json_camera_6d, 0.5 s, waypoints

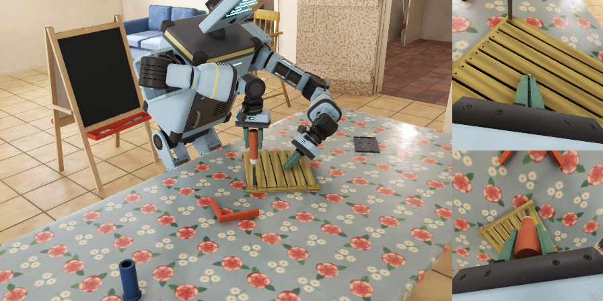R 94 -19 1513, 5 90 43, -96 -7 26, 34. L 234 57 1684, -68 73 7, -34 -39 85, 3. Base. Camera 810, -4 -90 -43
{"right": {"position": [0.094, -0.019, 1.513], "rotation": [-0.262, 0.430, -0.864, -0.964, -0.072, 0.257], "gripper": 0.034}, "left": {"position": [0.234, 0.057, 1.684], "rotation": [-0.655, -0.553, -0.514, -0.339, -0.393, 0.855], "gripper": 0.003}, "base": [0.000, 0.000, 0.000]}

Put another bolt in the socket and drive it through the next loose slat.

{"right": {"position": [0.108, -0.055, 1.500], "rotation": [-0.262, 0.460, -0.848, -0.963, -0.065, 0.262], "gripper": 0.000}, "left": {"position": [0.235, 0.052, 1.683], "rotation": [-0.655, -0.549, -0.519, -0.349, -0.390, 0.852], "gripper": 0.005}, "base": [0.000, 0.000, 0.000]}
